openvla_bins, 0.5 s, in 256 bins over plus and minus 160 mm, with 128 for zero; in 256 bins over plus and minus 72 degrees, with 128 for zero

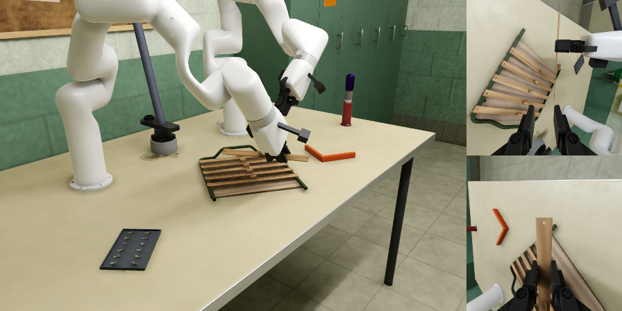R 133 -8 1053, 41 59 70, -38 81 -46, 18. L 156 -157 1196, -45 87 -20, -48 -43 -77, 28. Camera 512, -2 -93 -37

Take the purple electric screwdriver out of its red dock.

129 145 152 81 75 123 1 178 77 183 134 126 125 178
